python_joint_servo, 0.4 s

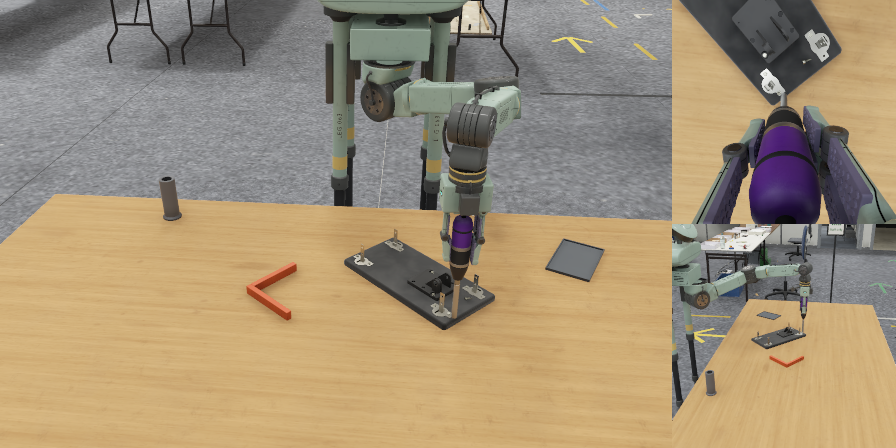R joints -48 103 85 67 -100 -100 -26, 827 151 170, 0 1 -100, -9 100 1, 36. Torso joints 603. Base. Camera 1822 23 788, -86 -9 -50, -10 100 -1
arm.servo_j([-0.846, 1.806, 1.480, 1.173, -1.746, -1.750, -0.446])
arm.gripper.move(0.036)
torso.move(0.603)
base.move(0.000, 0.000, 0.000)

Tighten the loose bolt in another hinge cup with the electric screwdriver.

arm.servo_j([-0.822, 1.806, 1.482, 1.138, -1.740, -1.754, -0.434])
arm.gripper.move(0.020)
